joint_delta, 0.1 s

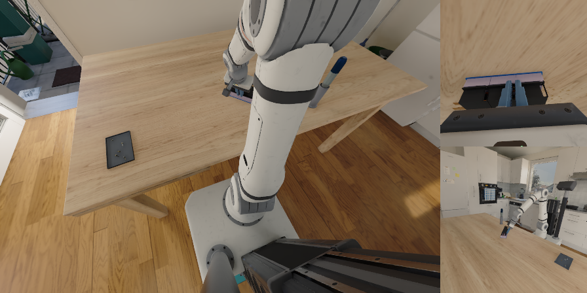R joints 15 7 125 -25 31 -126, 493 -163 802, 26 -30 -92, 75 66 0, 6. Torso joints 266. Base. Camera -13 127 1281, 48 -18 -86, -35 -94 0

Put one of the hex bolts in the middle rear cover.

R491496515443482560499
